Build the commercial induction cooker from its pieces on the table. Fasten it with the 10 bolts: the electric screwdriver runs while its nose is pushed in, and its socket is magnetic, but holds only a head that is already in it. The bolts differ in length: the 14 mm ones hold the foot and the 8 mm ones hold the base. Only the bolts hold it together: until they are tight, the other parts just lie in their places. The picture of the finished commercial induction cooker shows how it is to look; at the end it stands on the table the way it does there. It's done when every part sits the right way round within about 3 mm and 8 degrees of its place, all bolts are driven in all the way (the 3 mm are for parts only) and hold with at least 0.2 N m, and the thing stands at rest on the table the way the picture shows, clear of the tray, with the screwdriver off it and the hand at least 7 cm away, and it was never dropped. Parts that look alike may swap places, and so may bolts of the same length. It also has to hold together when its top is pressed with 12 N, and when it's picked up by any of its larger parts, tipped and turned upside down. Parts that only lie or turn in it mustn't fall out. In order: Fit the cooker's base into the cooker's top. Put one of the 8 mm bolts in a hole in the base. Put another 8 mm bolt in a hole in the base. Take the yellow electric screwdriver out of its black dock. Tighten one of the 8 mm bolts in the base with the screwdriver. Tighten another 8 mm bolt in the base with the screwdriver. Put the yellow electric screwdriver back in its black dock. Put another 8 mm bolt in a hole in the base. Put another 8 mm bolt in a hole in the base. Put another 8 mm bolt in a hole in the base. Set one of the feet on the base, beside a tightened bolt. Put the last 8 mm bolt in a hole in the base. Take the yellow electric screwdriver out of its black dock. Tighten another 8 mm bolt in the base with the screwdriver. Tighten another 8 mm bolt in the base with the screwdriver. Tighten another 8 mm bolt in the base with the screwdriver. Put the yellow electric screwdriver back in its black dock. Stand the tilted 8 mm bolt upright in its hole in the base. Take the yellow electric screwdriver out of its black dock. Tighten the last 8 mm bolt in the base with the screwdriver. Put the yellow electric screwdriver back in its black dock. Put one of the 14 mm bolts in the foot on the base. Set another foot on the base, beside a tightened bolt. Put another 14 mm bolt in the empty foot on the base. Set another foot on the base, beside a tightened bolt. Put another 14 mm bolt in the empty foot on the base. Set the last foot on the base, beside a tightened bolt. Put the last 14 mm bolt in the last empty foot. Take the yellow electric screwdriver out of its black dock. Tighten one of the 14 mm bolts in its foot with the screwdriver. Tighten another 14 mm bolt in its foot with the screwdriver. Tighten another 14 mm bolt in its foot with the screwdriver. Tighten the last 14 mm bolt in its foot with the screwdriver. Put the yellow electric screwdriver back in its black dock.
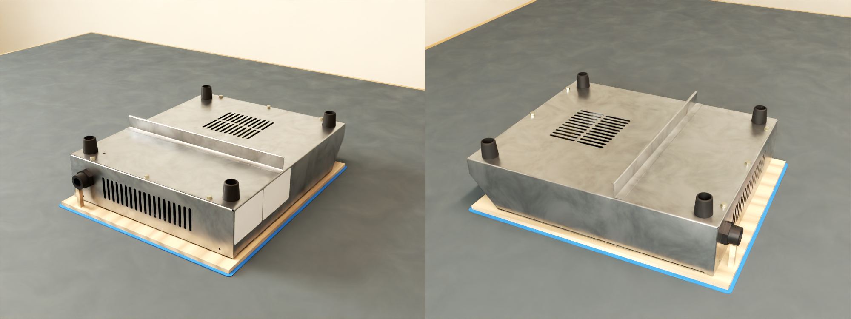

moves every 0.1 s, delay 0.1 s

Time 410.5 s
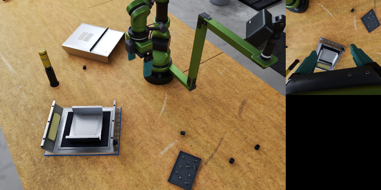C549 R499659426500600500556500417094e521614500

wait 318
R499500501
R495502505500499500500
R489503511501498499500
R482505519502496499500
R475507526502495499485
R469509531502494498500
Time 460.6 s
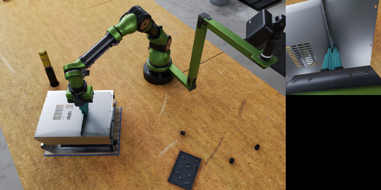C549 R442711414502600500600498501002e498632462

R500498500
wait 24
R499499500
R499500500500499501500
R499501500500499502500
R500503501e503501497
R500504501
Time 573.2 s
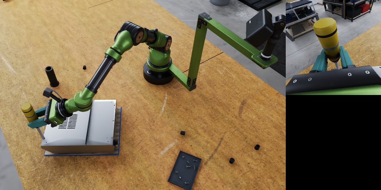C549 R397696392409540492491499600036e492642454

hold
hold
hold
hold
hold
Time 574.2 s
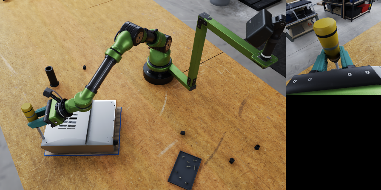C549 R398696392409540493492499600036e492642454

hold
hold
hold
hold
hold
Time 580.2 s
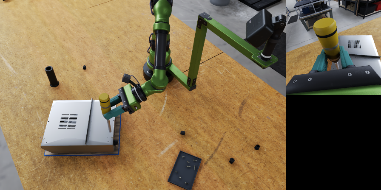C549 R467688395413541473470500595036e521620475

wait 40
R501499500
R503499497
R505500492
R505503492
R503506495
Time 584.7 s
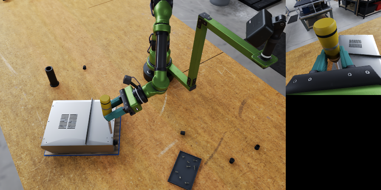C549 R468689393413541473470500596036e521621473

R501508498
R500509500
R500508500
R500506500
R500504500
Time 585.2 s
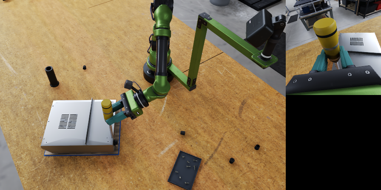C549 R469693392413541473470500595036e521623470

R500503500
R500503500
R501504500
R501504500500500500500
R501504501
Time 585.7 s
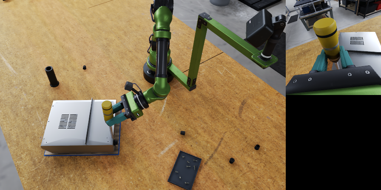C549 R469695392413540473470500595036e521623469

hold
hold
hold
hold
R500501500
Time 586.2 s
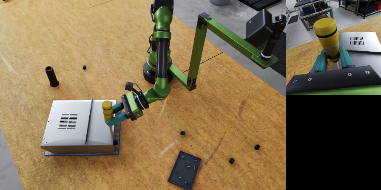C549 R469695393412540473470500595036e521623469

R500499500
R500499500
R500499500
R500499500
R499499500
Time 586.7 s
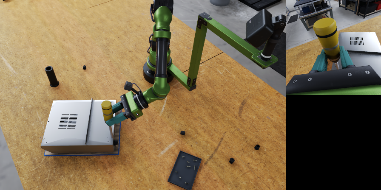C549 R468695393413541473470500595036e521623469

hold
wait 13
R500500500
R501501500
R501502500
R501503500
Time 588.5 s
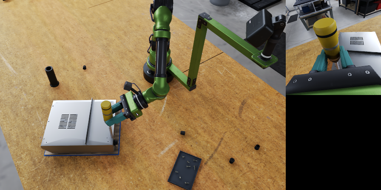C549 R468695393413541473470500595036e521623469

R501504500
R501505501
hold
hold
hold
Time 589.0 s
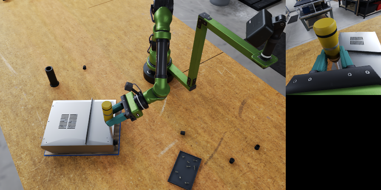C549 R468695393412540473470500595036e521623469

R501504500
hold
hold
hold
hold
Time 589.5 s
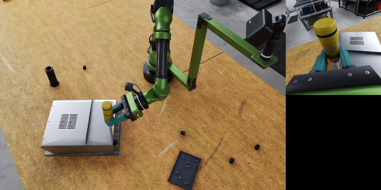C549 R468695393412540473470500595036e521623468

hold
R501504500
hold
R501504501
hold
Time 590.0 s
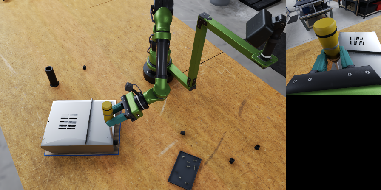C549 R468696393412540473470500595036e521623468

hold
R501504500
hold
hold
hold
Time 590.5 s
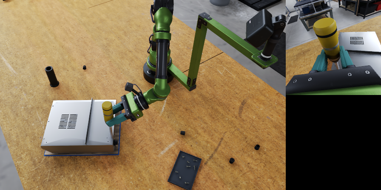C549 R468696393412540473470500596036e521623468

R501504500
hold
hold
R501504500
hold
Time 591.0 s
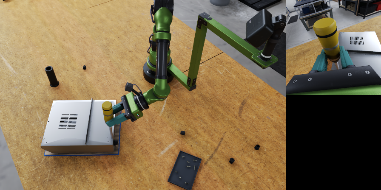C549 R468696393412540473470500596036e521623468

hold
hold
R501504500
R501505500
hold
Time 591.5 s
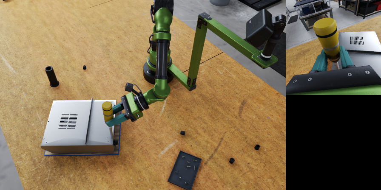C549 R468696393412540473470500596036e521624468

hold
hold
hold
hold
hold
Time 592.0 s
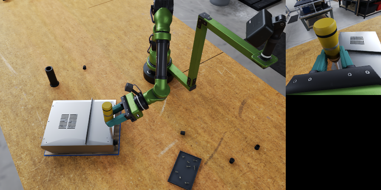C549 R468696393412540473470500595036e521624468

hold
hold
hold
hold
hold
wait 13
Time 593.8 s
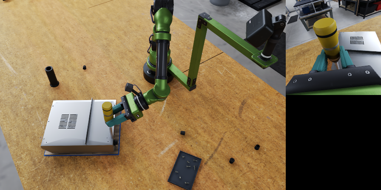C549 R468696393412540473470500596036e521624468

hold
hold
hold
hold
hold
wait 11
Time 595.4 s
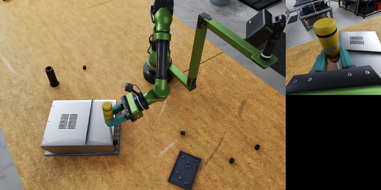C549 R468696393412540473470500596036e521624468

hold
hold
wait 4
R501502500
R500499500
R500495500
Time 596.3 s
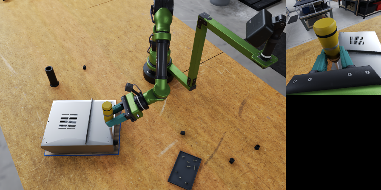C549 R468696393412540473470500596036e521624468

R500491501
R500486501
R498485502
R494487504500501500500
R489490508500503499500
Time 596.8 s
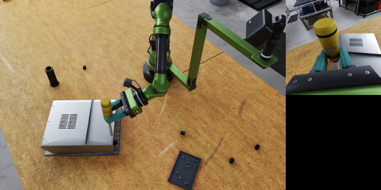C549 R468690393413541473470500595036e521622472

R482491513500504499500
R475490520500505499500
R468490527500506498500
R464489531500508498500
R462490534501509498500
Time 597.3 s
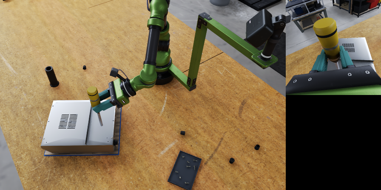C549 R453685405412545483481501598036e518618480

R461489535501509499500
R462489537500509499500
R464491538500509499500
R465493539500509499500
R466493540500509500500
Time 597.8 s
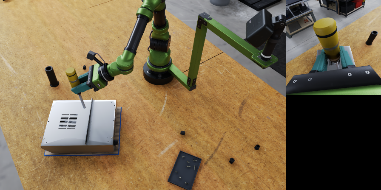C549 R434681423412547497496500600036e516617486

R466493541500509500500
R466493541500509500500
R466494541500509501500
R465495542500509501500
R465497543500509502500
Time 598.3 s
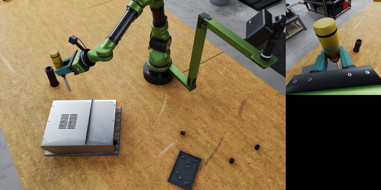C549 R415678446413547512513500599036e513616490

R467499543500508502500
R468501543501508502500
R468501543501508502500
R468502542501508502500
R469503542500508502500
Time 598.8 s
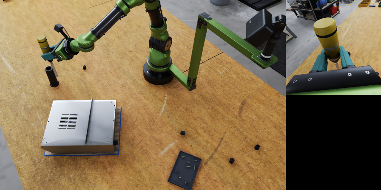C549 R396678469414545526528500596036e507618488

R473504538500507503500
R478506532501506503500
R484509523501504502500
R490514515
R494520507500501501500
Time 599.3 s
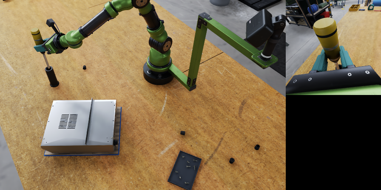C549 R384682486416541535539500592036e498621485

R498525503
R500528501
R500530501
R499531501
R499531501
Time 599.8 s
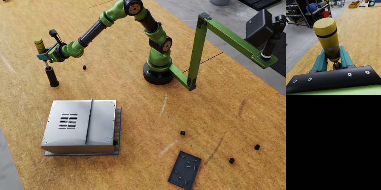C549 R382697488416541536539501592036e492625479

R500527499
R501521499
R501515500
R501510500
R501507500
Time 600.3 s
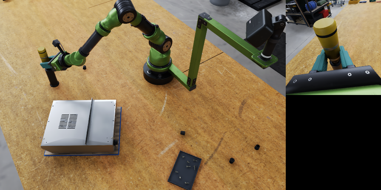C549 R382709488416541536539501592036e486631475

R500504500
R500502500
R500500501501500500500
hold
hold
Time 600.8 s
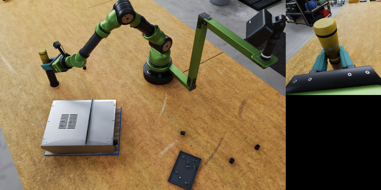C549 R383711487416541535539500592036e485632474

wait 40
R500500501500500500526
hold
hold
hold
hold
R500501499
R501500499
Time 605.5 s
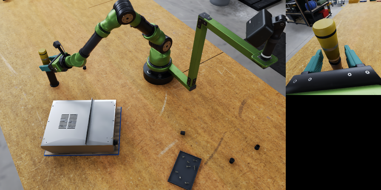C549 R382711488416541535539500592062e485632474

R504498498
R509495496
R514493493
R518492491
R521492489
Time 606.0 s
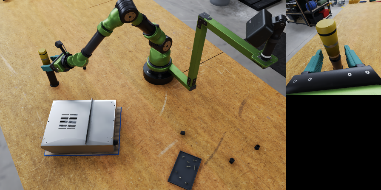C549 R387709486416541535539500592062e489629475

R521493487500501499500
R521496483
R522498479499500498500
R526500474499500498500
R530500470498500498494
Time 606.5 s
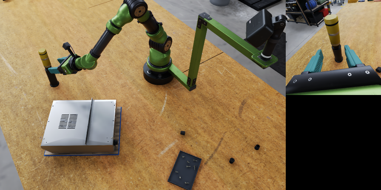C549 R398706478417543535539500592062e496625475

R534500467498500498500
R536500466499501497487
R537501464499501497500
R538501464498500497492
R540502465498500497500
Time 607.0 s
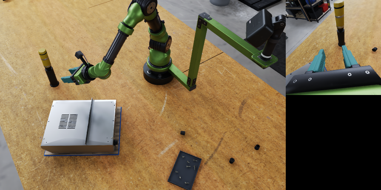C549 R417706460419547535540501592049e505623474

R541503466499501497493
R540503466499501497500
R539504467498500497493
R540505468498500496500
R542505468499500496492
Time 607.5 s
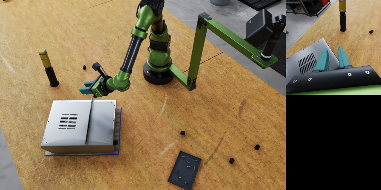C549 R441708440422553533540502592027e513623470

R542506468499500496500
R542507470498500496493
R543508471498500495500
R544508471498500495500
R544508471497501495500
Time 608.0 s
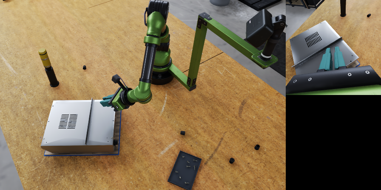C549 R462711425426559532540501592012e517626464

R544508471497501494500
R544508472498500494500
R544508473497500494500e504511486
R543509473497500493500e499512485
R542510473497500493500
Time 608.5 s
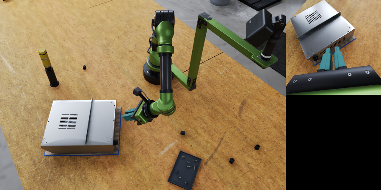C549 R487715410433568529541501591012e522631456

R544511472496500492500e501516483
R545511472496500492500
R544511473496500491500
R545512474495500490500e502519483
R546511474495501490500
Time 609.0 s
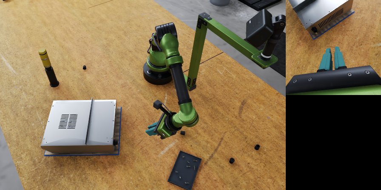C549 R514722393446580524541501591012e524642445

R546511474495501489500e503522484
R547514474494500488500e501523484
R544515474494501487500
R543513474494501486500
R539512477494500487500
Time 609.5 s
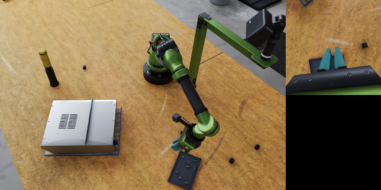C549 R539729380465592517544500590012e527655437

R533511481494500489500
R525509486495500491500
R516506491497501494500
R508503495498500497500
R503501498
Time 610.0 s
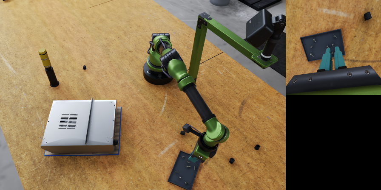C549 R552733372480597510544500590012e530660434

hold
hold
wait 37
R498502501500501500500
R495506503500503500500
R491510505500504499500
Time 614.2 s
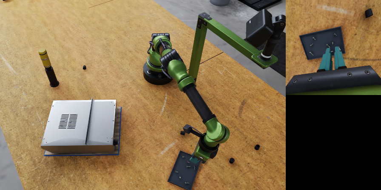C549 R553734372481598509544500590012e529660434

R487515508500506499500
R487517508500506500500
R491516505500504500500
R495513503500502500500
R497509502
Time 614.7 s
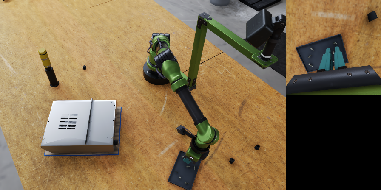C549 R547741375483598511552500585012e524660434

R499505501
R499502500
hold
R499500500
R499500500
hold
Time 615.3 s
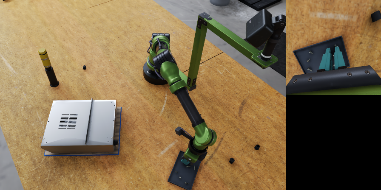C549 R546744376483598511553500585012e523660434

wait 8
R500500500500500500488
hold
hold
hold
hold
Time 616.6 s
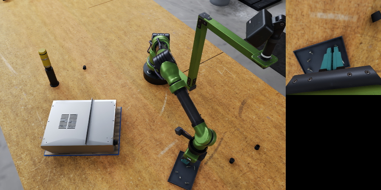C549 R546744376483598511553500585006e523660434

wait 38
R500499499
R500498499
R499496500
R499492501
R499489501
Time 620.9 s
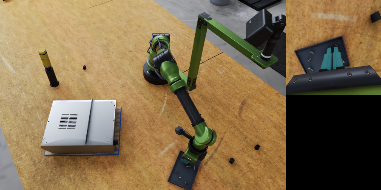C549 R546742376483598511553500585006e523659435

R497489503501500502500
R492490507503501504500
R485490512505501507500
R476489517507501510500e498492504
R468488523509501513500
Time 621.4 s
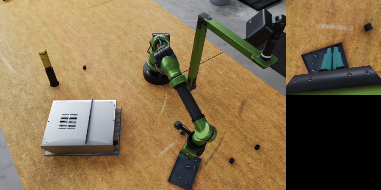C549 R541737379475596516553500585006e523656436

R460486528511501516500
R457484533513501518500
R455483536513502519500
R455483537514502520500
R455483537514502519500
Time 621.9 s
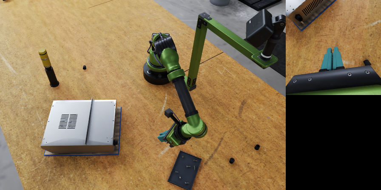C549 R519729396449578535556500583006e523649440

R456484537514502519500
R456486537514502519500e498495504
R457488537514502518500e491498502
R456489537513502518500
R457491536513502517500e493501500
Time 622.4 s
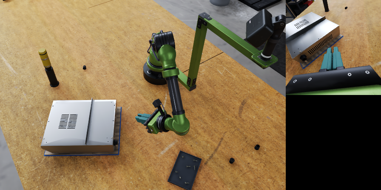C549 R495721416429546553559499581006e522645443

R458493535512502516500
R460496533511501515500
R464499530510501513500
R471502525508501510500
R480504518505500507500
